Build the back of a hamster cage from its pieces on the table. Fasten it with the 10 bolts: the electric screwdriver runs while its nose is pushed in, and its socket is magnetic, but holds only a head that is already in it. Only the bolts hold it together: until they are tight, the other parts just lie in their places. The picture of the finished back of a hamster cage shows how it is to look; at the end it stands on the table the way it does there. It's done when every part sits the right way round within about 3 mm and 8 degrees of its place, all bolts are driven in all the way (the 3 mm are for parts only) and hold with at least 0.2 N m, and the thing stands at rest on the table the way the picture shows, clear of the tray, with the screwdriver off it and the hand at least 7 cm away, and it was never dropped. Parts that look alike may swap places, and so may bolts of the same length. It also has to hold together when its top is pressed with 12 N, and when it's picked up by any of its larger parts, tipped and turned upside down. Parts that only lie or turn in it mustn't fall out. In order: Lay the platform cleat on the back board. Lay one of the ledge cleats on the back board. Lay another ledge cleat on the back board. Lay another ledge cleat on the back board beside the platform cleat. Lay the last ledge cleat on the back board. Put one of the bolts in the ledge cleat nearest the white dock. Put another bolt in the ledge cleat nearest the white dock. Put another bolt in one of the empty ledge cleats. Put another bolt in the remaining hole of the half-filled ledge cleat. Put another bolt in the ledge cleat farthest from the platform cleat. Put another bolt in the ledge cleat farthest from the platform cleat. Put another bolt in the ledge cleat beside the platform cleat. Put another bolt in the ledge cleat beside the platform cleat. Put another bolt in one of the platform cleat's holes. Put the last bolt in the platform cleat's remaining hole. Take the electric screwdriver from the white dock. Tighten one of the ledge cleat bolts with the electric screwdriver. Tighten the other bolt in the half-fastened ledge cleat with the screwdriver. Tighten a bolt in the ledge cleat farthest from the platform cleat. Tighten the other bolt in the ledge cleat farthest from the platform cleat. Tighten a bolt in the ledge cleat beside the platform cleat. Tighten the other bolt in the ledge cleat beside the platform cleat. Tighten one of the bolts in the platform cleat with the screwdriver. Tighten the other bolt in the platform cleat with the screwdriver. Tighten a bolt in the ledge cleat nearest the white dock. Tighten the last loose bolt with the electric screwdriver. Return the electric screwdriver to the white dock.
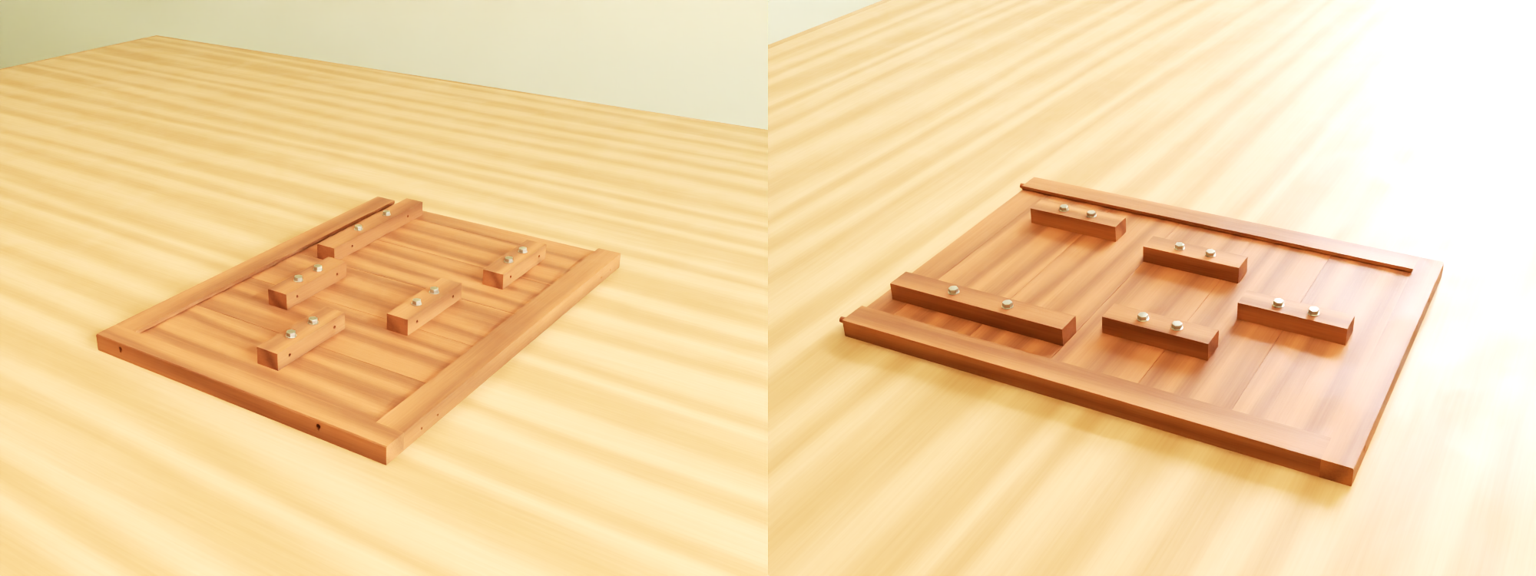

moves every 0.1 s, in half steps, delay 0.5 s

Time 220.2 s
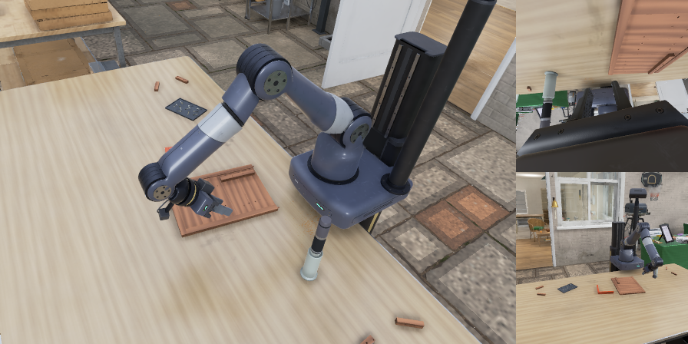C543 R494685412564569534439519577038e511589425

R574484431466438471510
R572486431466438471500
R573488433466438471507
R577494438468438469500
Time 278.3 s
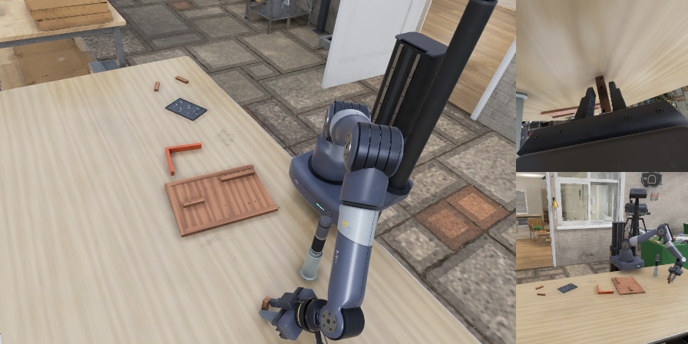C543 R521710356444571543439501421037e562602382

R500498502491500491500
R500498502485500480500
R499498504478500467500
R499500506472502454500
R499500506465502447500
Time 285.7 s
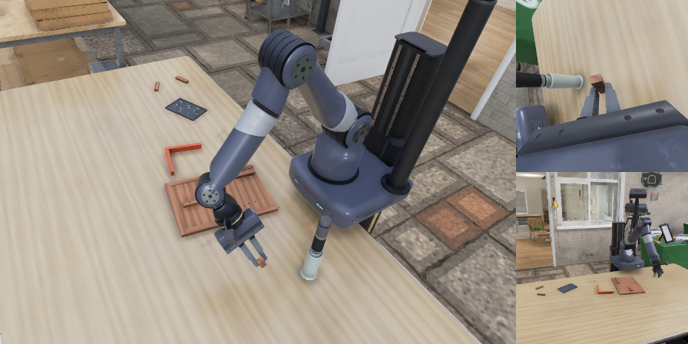C543 R516695386557578475420545460014e521577428

R490510604563544496500
R490512604563544496500
R490514602563544498500
R491516598561540500500
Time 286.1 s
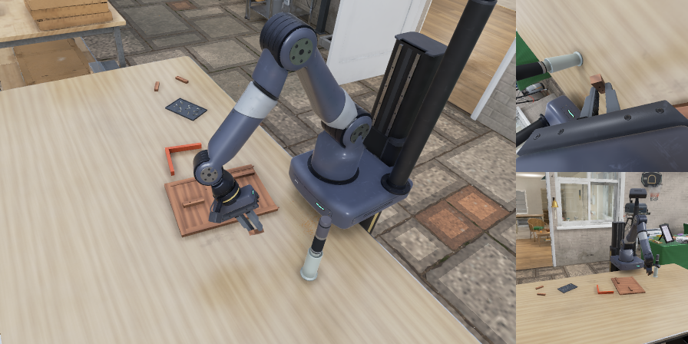C543 R514693405557582489418558504014e521574434

R489516595560538502500
R491520584552532503500
R493524566542526504500
R496526546530518504500
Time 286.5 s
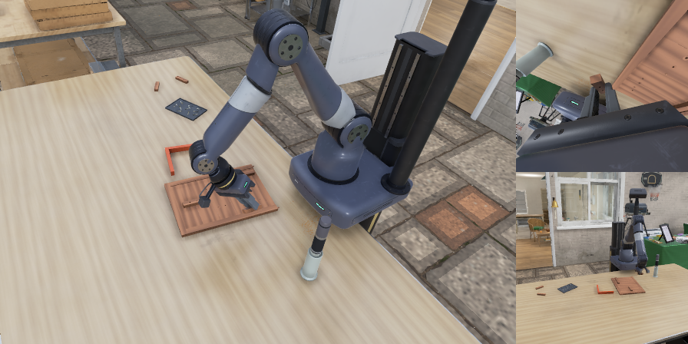C543 R511695428560580507431547555014e516576440

R498524530520510503500
R498520514510504501500
R499516506504502503500
hold
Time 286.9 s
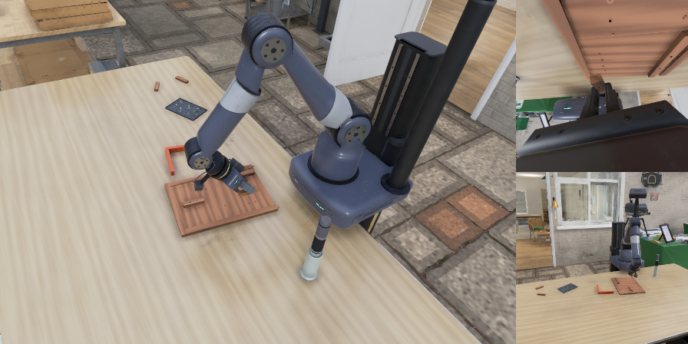C543 R509699447564574522452516586014e510580445

R502502500
hold
hold
hold
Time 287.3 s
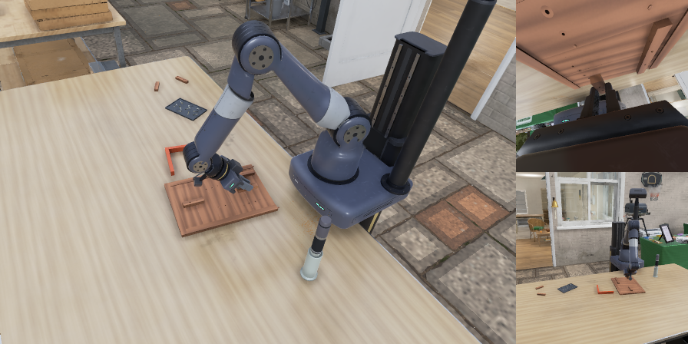C543 R509704454565571528460500592014e504586446

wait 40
R504500499
R507502495
R512506487498500498500
R517510476
R518514472500500500500
R515516476
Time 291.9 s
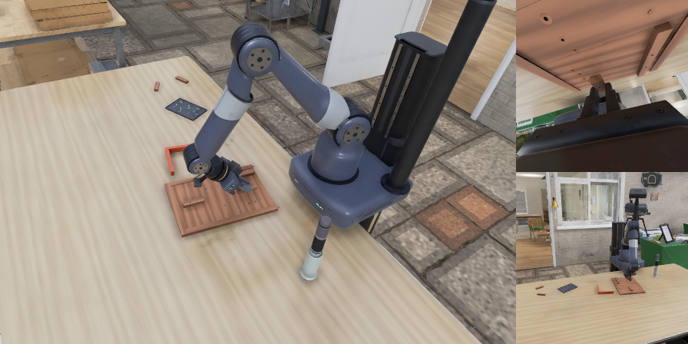C543 R509705454564571528460500592014e504586446

R512516483
R507516493
R504514499
R502510500
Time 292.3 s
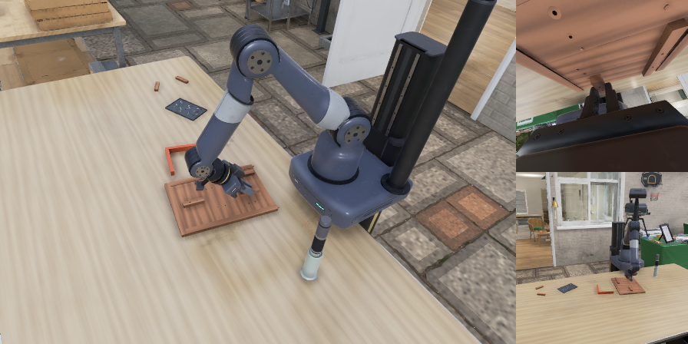C543 R511706451565571528460501592014e504587444

R500506500
R500504500
hold
hold
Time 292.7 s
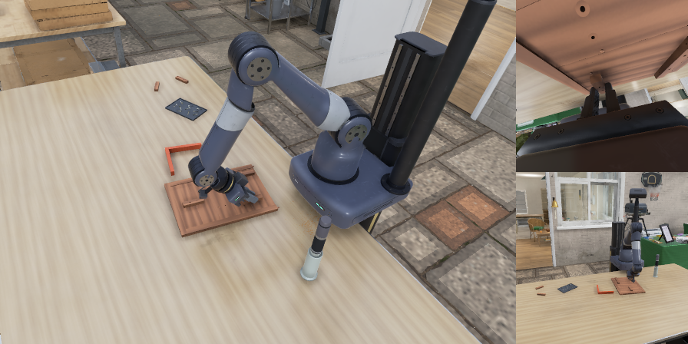C543 R513710448565571528460500592014e503589440

hold
hold
hold
hold
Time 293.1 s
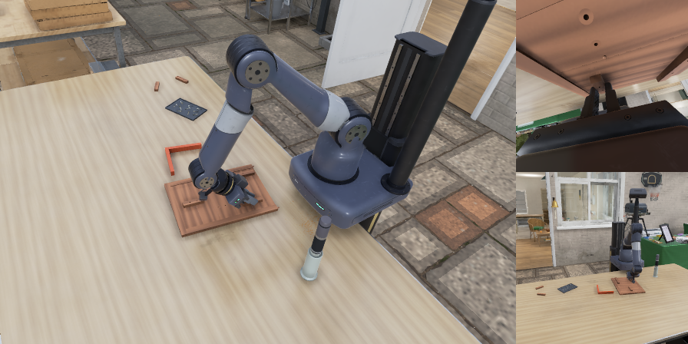C543 R513712447565571528460500592014e503591440

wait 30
R502500502500500500515
R502500502500500500507
hold
hold
hold
hold
hold
hold
hold
hold
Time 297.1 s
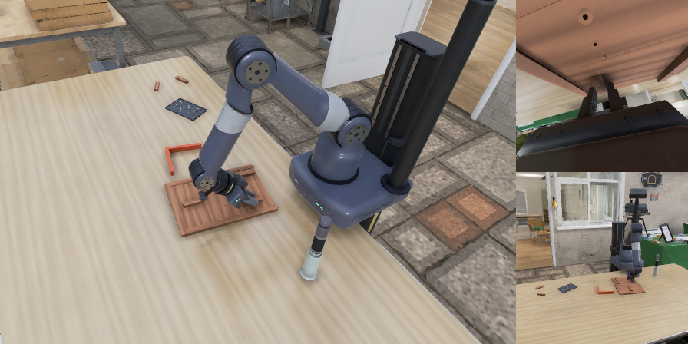C543 R513712448565571528460500592021e503591440

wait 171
R500496500
R500494500
R502486500
R502478500
R502472500
R502468502
R502466502
R500470500
R500478500
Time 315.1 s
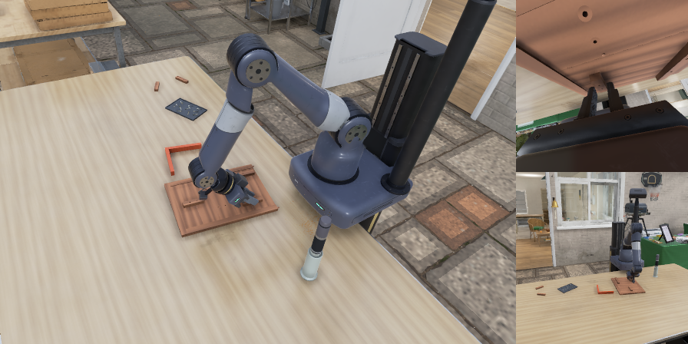C543 R513710447565571528460500592021e504588440

R502484500
R502490502
hold
hold
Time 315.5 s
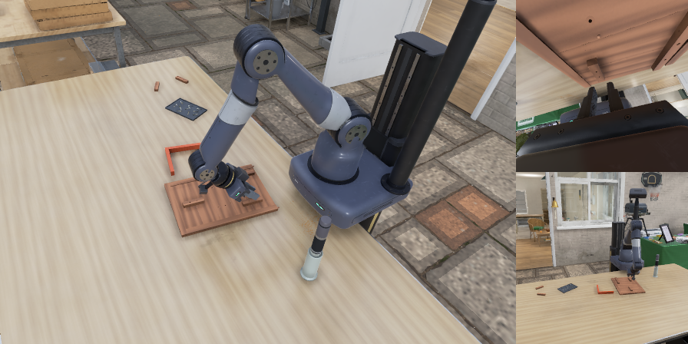C543 R514704448565571528460500592021e507584441

R500500500
hold
hold
hold
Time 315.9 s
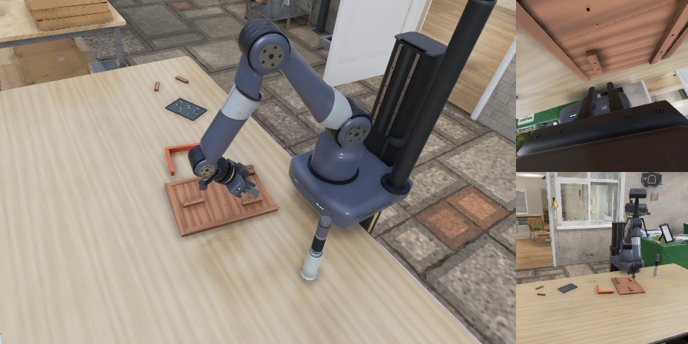C543 R513700447565571528460500592021e509582442

B498494500
B495482500
B492469500
B490459500
B488451500
B486444500
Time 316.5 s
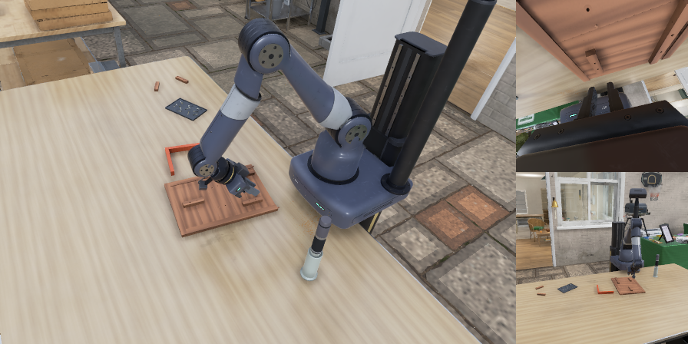C543 R513700447565571528460500592021e509582442

B484440500
B484438500
B484439500
B486445500
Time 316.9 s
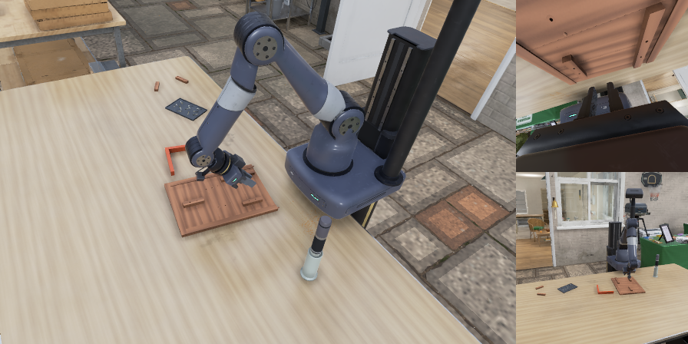C543 R510700459565571528460500592021e505582454

B488451500
B490460500
B492472500
B496484500
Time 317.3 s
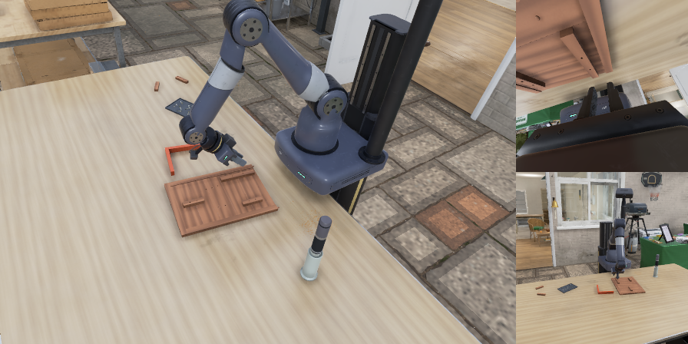C543 R501700484565571528460500592021e497582479

hold
hold
hold
hold
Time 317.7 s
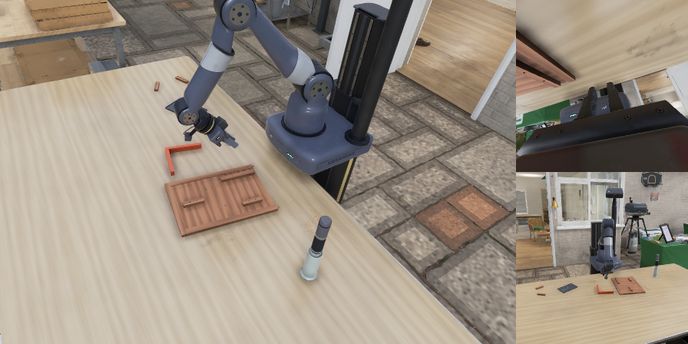C543 R494700505565571528460501592021e490582500

hold
hold
hold
hold
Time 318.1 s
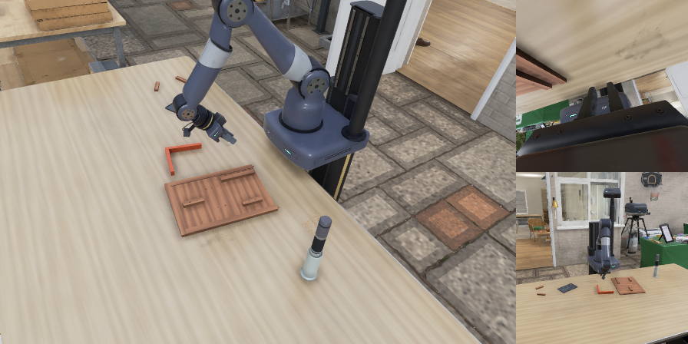C543 R493700509565571528460500592021e489582504

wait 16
R495498505502502502500
R488498513505506507504
R478498527509512511500
R468496540512518516500
R454492556517524522500
R442488569522530529500
R437488576526534532500
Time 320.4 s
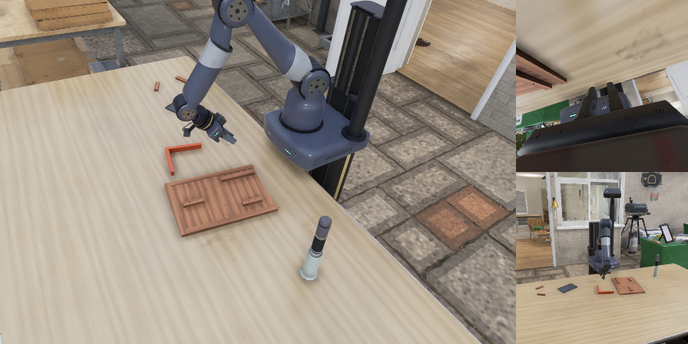C543 R493700509565571528461500592021e489582504

R433488580528534534503
R428488583527534536500
R430488586527534536503
R430488586528534534500
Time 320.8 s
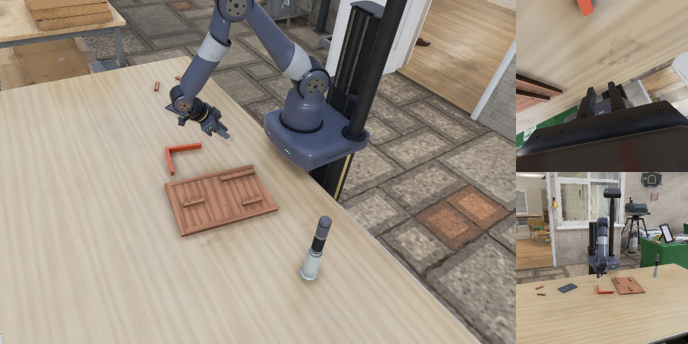C543 R485699518560576527474487596025e489580510

R432486586528532534500
R432488586526532534500
R433492582526530534503
R433498582526530534500
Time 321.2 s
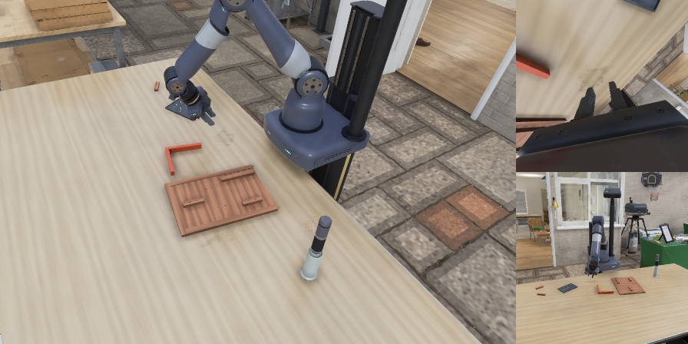C543 R471697535547584528505466594028e490577521

R435500582524528531500
R435504580522526531500
R435512578520526531500
R437514576520526529500
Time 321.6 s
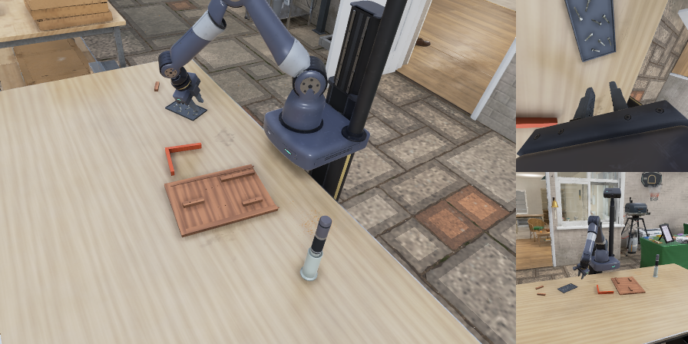C543 R454694555532588536541453578033e489578531

R438514574520524529500
R436514574520522531500
R437514576518522533500
R438514574518522533500
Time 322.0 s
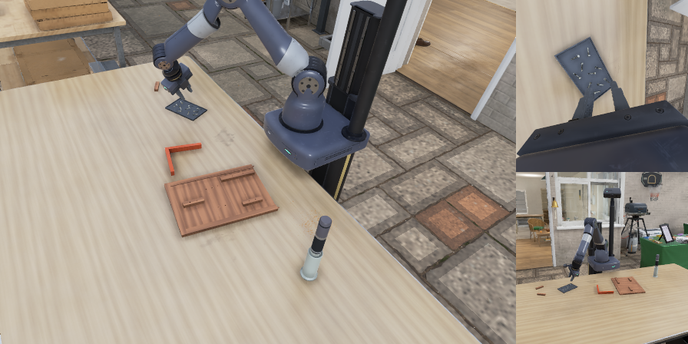C543 R442694571522587544564453561033e486582535

R437516576518522535500
R440514575518520535500
R442512573516518534500
R447512564514514530500
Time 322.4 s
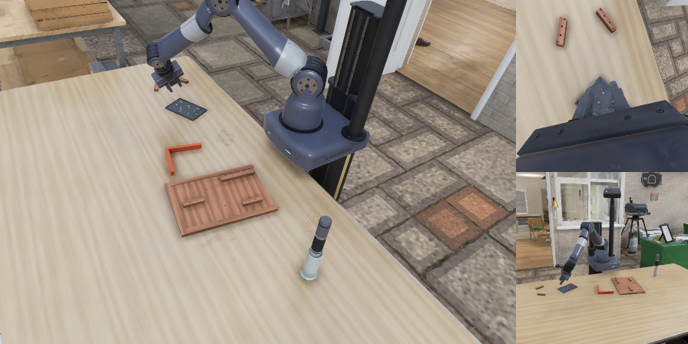C543 R426698589511583554585464538033e479593544

R457510553513512526500
R469506534510508519500
R479502521506504513500
R490500513503502508500
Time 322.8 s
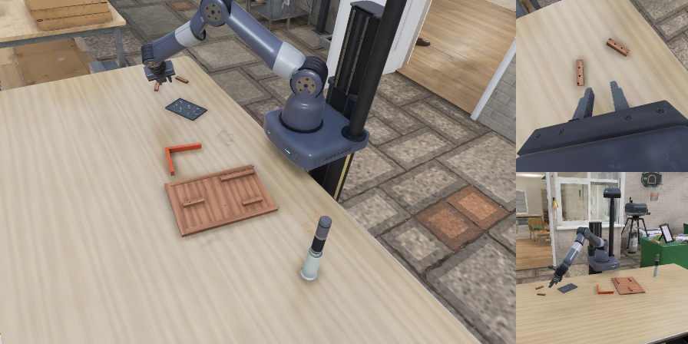C543 R413701606501577563596482520033e475604550

R497500504
hold
hold
hold
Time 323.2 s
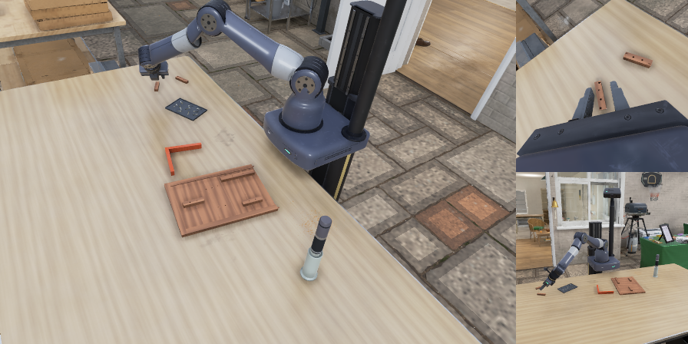C543 R405703616495572569599497511033e473611553

hold
hold
hold
hold
hold
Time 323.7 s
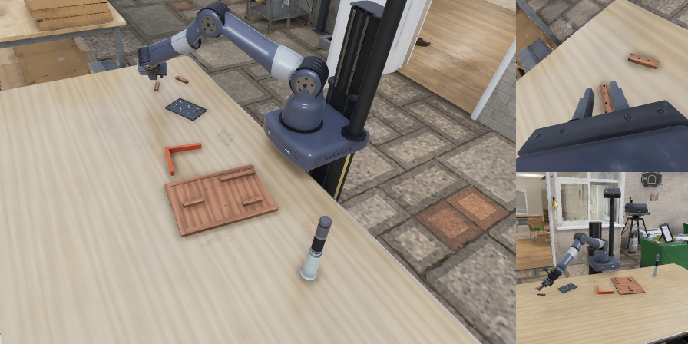C543 R403703617493571570600500510033e472612553

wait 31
R502502498
R501508496
R499520496502500498500
R497532494
R497538494
R499532496
R500524498
R500512500500500502467
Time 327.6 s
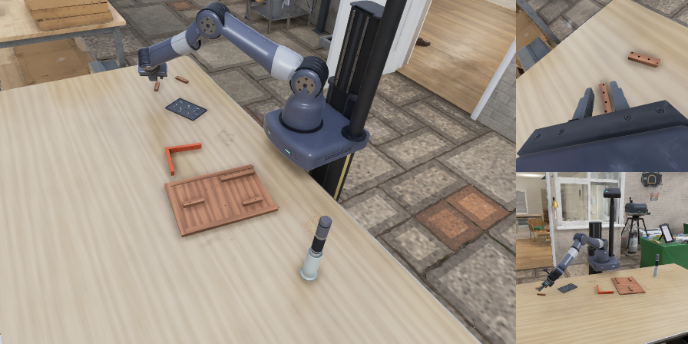C543 R403705617493571570600500510033e472613553

hold
hold
R502498498
hold
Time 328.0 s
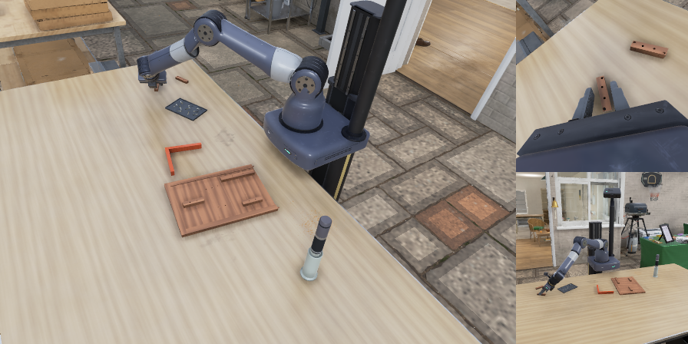C543 R402712616494571571600499510033e470619553

hold
hold
hold
hold
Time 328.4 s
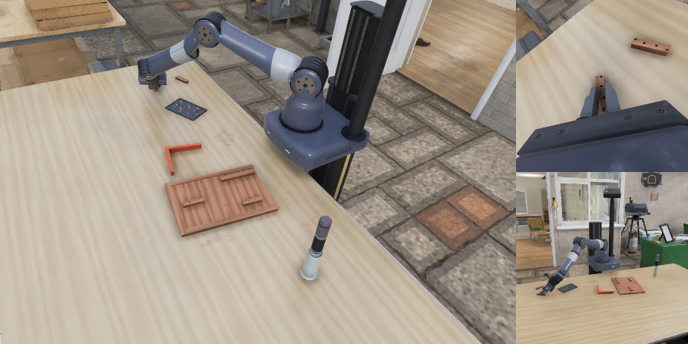C543 R402713616493571570600500510014e470620553

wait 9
R502494500
R502488500
R502476498
R502464498498502500500
R503452490494502499500
R507448477488504498500
R510452455480506499500
R514462437470506498500
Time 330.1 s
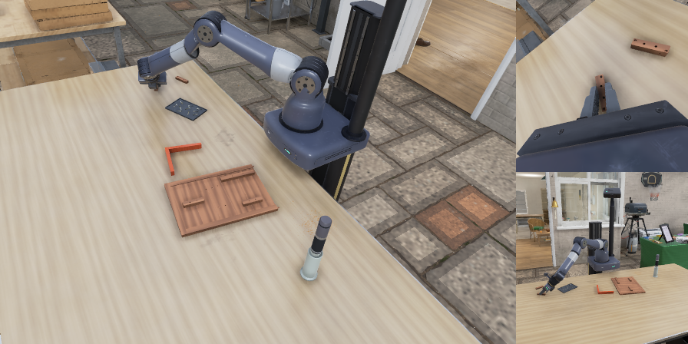C543 R402712616493571570600500510014e470619553

R517472416458508498500
R521480400448508499500
R523486388441508500500
R523492386439506500500
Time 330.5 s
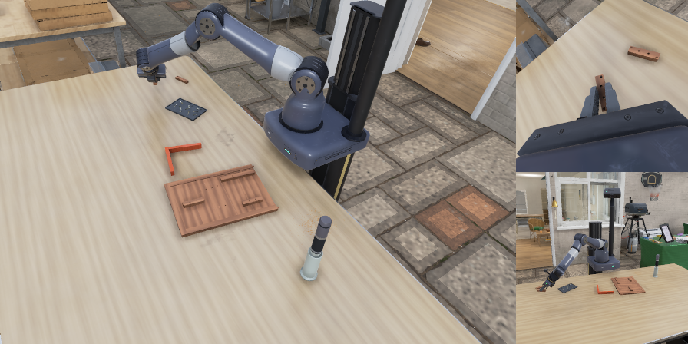C543 R403702612495575566600500507014e473609551

R521498386437506500500
R519502388437506502500
R519508391435506501500
R518514393435504501500
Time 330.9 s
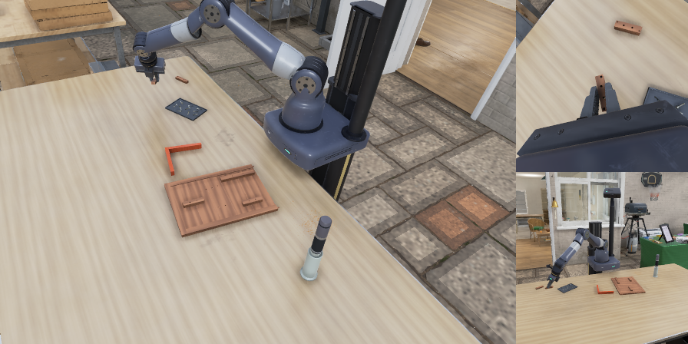C543 R406697596498590544600501503014e476600549

R518518397437504502500
R519518402437506504500
R518520412443508504500
R514522423451508504500
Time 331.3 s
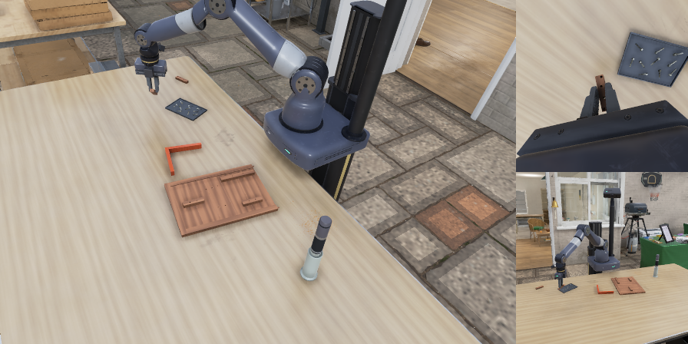C543 R410697572499600501600501498014e480594549

R510522441462508501500
R508524459472506500500
R505524474482504502500
R504520488
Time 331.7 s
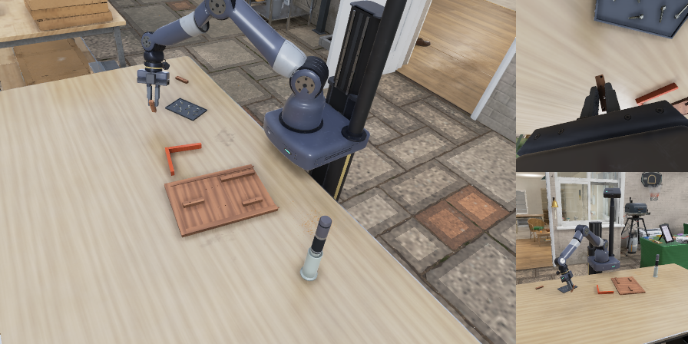C543 R414700550496590456600501494014e480596552

R503516496
R500508498
hold
R502500500
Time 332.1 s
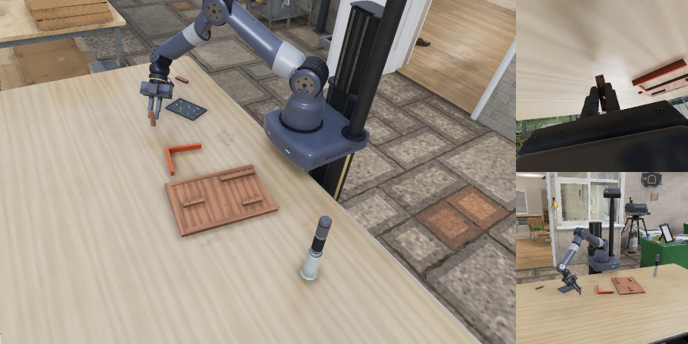C543 R416705537492574433599500488014e477602554

hold
hold
hold
hold
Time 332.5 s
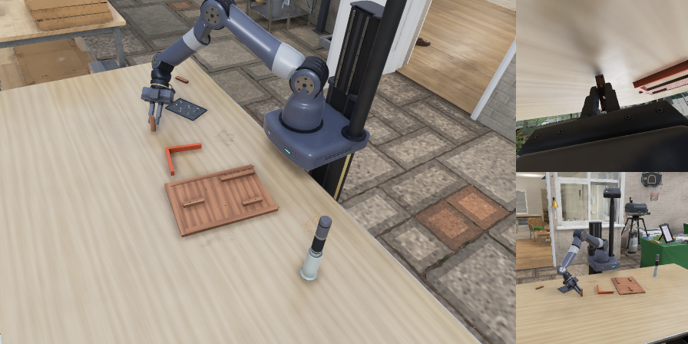C543 R416708535491571430599500487014e476605555

hold
R502500500
R502502500
hold
R500502498
R500504498
R502506498
R502498500
hold
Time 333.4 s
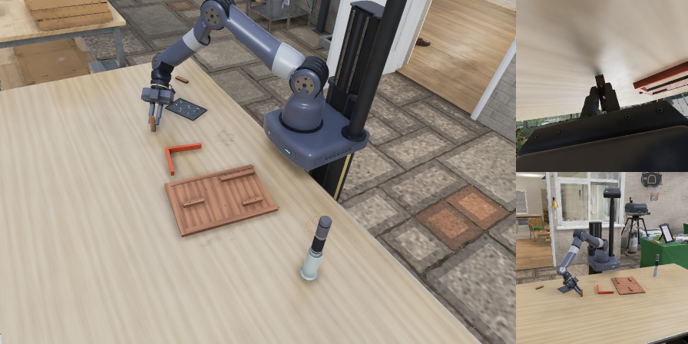C543 R416709535491571430599500487014e476606555

hold
hold
hold
hold
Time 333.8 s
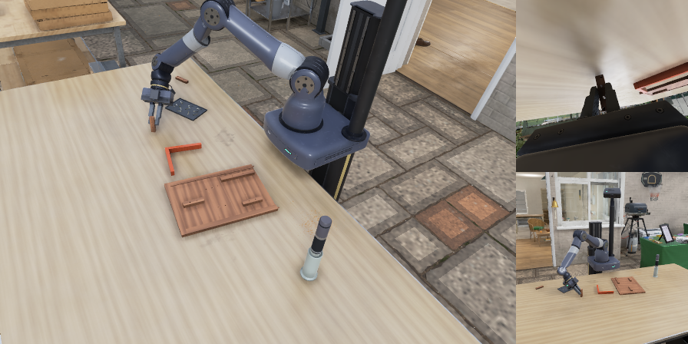C543 R416709535491571430599500487014e476606555

hold
hold
R502498498500500500532
hold
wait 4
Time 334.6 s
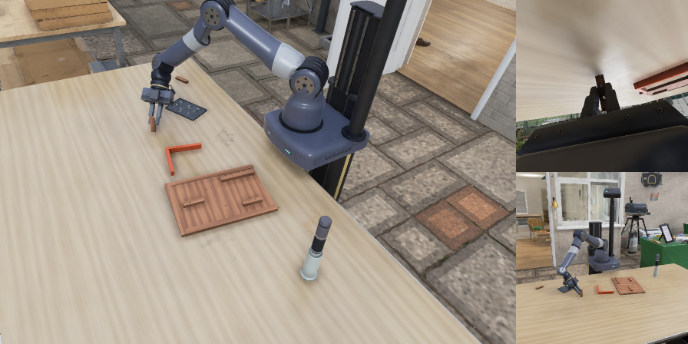C543 R416709535491571430599500487014e476606555

R500500500
R500500500506500499500
R502500498517500496500
R502498498531500494500
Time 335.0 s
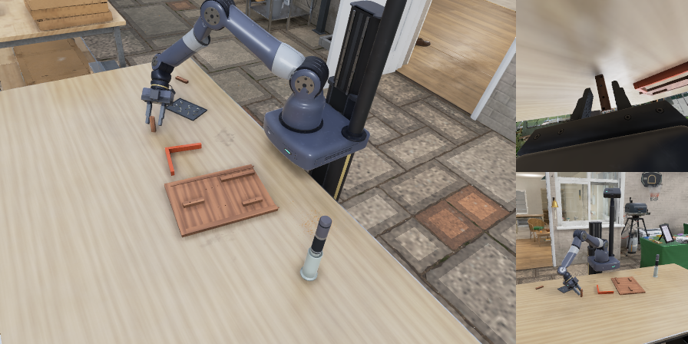C543 R416709535491571430599500487042e476606555

R503498496543498492500
R503500496554498491500
R503500496564498490500
R503498496568498491500
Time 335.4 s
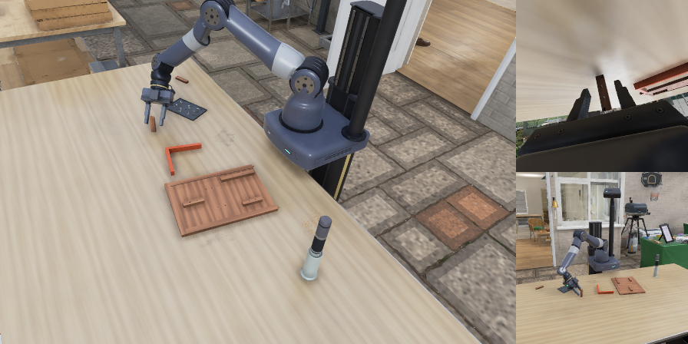C543 R416709535491572432599500487046e476606555

R501498496570498491500
R501500496572498491500
R501498496574498492500
R500498498574498492500
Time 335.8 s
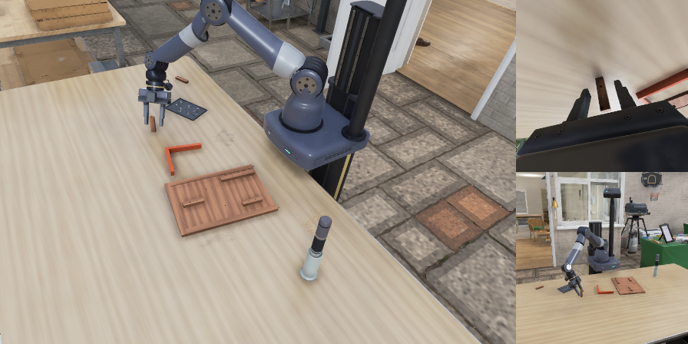C543 R416710535498592461599497488046e477596541

R498498500571498493500
R500498498565500497500
R500498498553500499500
R502498498539500497500
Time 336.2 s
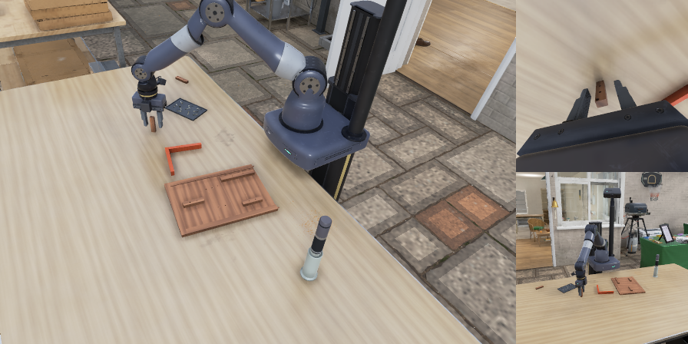C543 R416710534504600505599497488046e476594528

R502498500525500497500
R502498502512500500500
R502500500
hold
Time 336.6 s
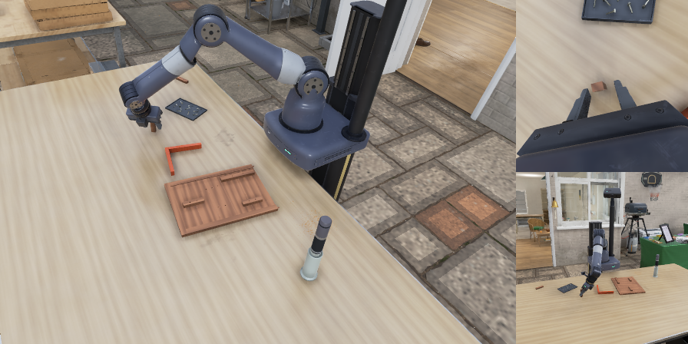C543 R416709533508584553599498487046e473603512

hold
hold
hold
hold
